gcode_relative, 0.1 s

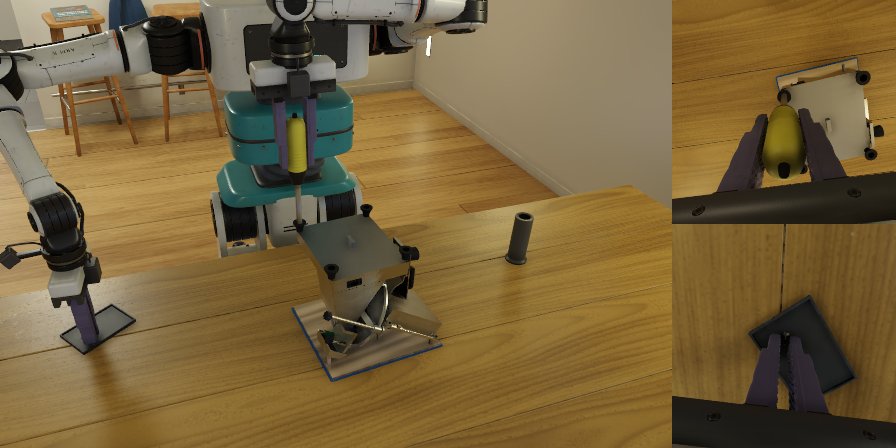R 344 -461 15, 0 0 -100, -100 7 0, 10. L 371 -61 332, 1 0 -100, -1 100 0, 34. Base. Camera 1229 -258 753, -81 25 -53, 30 96 0

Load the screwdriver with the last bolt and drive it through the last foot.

T1 G91 G1 X0.0 Y0.0 Z0.0 A-0.1 B0.0 C-0.2 S0.0
T2 G91 G1 X0.0 Y0.0 Z0.0 A0.0 B0.0 C0.0 S23.8
